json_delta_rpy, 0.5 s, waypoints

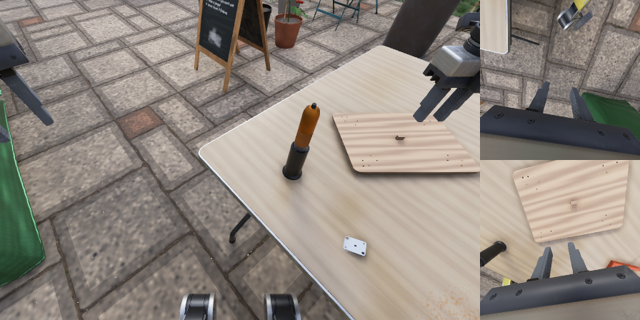R 446 -375 162, 0 0 -100, 3 -100 0, 31. L 330 290 244, 0 0 -100, -64 77 0, 40. Base. Head 0 52. Camera 115 0 439, 62 0 -79, 0 -100 0

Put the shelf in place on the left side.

{"right": {"position": {"x": 30.3, "y": -22.4, "z": -28.7}, "rotation": {"roll": 0.2, "pitch": -0.1, "yaw": -36.5}}, "left": {"position": {"x": 0.0, "y": -0.6, "z": -0.4}}, "base": {"forward": -0.4, "left": 0.0, "turn_left": 0.0}, "head": {"pan": -0.1, "tilt": 0.0}}
